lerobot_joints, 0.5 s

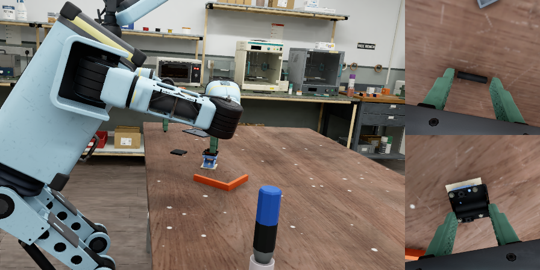R joints 105 15 -78 93 -105 98 105, 500 -25 73, 0 0 -100, 50 86 0, 46. L joints 91 78 -71 94 -97 80 5, 460 525 24, 0 0 -100, -17 -99 0, 52. Torso joints 354. Base. Camera 5 -1199 422, 35 91 -23, 94 -34 7
{"right_j1.pos": 105.4, "right_j2.pos": 15.4, "right_j3.pos": -77.8, "right_j4.pos": 92.8, "right_j5.pos": -104.6, "right_j6.pos": 98.4, "right_j7.pos": 105.3, "right_grip.pos": 42, "left_j1.pos": 91.1, "left_j2.pos": 78.5, "left_j3.pos": -70.9, "left_j4.pos": 93.7, "left_j5.pos": -96.7, "left_j6.pos": 80.1, "left_j7.pos": 5.2, "left_grip.pos": 47, "t1.pos": 353.5, "forward.pos": 0.0, "left.pos": 0.0, "turn_left.pos": 0.0}

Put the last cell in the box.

{"right_j1.pos": 105.3, "right_j2.pos": 15.4, "right_j3.pos": -77.9, "right_j4.pos": 92.8, "right_j5.pos": -104.7, "right_j6.pos": 98.3, "right_j7.pos": 105.2, "right_grip.pos": 42, "left_j1.pos": 90.6, "left_j2.pos": 78.2, "left_j3.pos": -71.0, "left_j4.pos": 93.1, "left_j5.pos": -96.7, "left_j6.pos": 79.7, "left_j7.pos": 4.8, "left_grip.pos": 26, "t1.pos": 353.7, "forward.pos": 0.0, "left.pos": 0.0, "turn_left.pos": 0.0}
